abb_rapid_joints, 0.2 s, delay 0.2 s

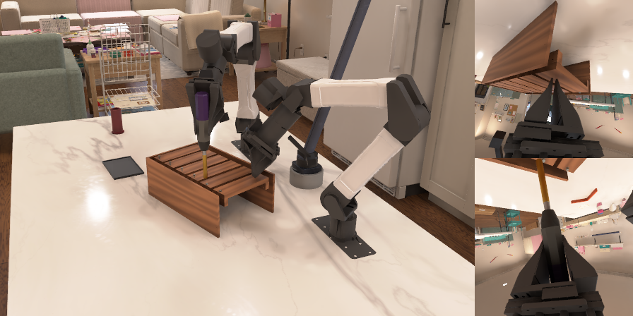R joints 54 12 79 31 87 -2, 354 112 1013, 46 72 -52, -84 55 0, 30. L joints 55 -34 133 46 107 23, 220 130 885, 56 -28 -78, 45 89 0, 5. Camera 699 1231 1443, -33 -86 -40, -93 36 0
T_ROB_R: MoveAbsJ [53.7,12.2,78.9,30.6,87.0,-1.5], vmax, fine, tool0;
T_ROB_R: g_MoveTo 29.9;
T_ROB_L: MoveAbsJ [55.2,-33.6,132.6,46.0,107.3,22.9], vmax, fine, tool0;
T_ROB_L: g_MoveTo 5.3;

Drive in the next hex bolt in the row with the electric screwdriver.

T_ROB_R: MoveAbsJ [50.9,7.7,82.1,30.6,89.6,-0.3], vmax, fine, tool0;
T_ROB_R: g_MoveTo 19.9;
